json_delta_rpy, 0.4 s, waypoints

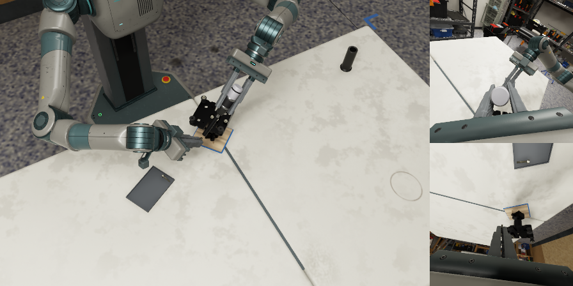R 698 -122 939, 0 69 -72, -100 -1 -1, 4. L 705 -21 1053, 24 -78 -57, -69 -55 47, 33. Base. Camera 1322 -527 2128, -42 32 -85, 59 81 1

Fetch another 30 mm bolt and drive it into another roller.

{"right": {"position": {"x": -0.6, "y": 5.9, "z": 6.8}, "rotation": {"roll": 0.1, "pitch": 0.0, "yaw": 0.0}, "grip": 0.00}, "left": {"position": {"x": -0.3, "y": 0.1, "z": 0.6}, "rotation": {"roll": 0.0, "pitch": 0.1, "yaw": 0.0}, "grip": 0.14}, "base": {"forward": 0.3, "left": -0.2, "turn_left": 0.0}}
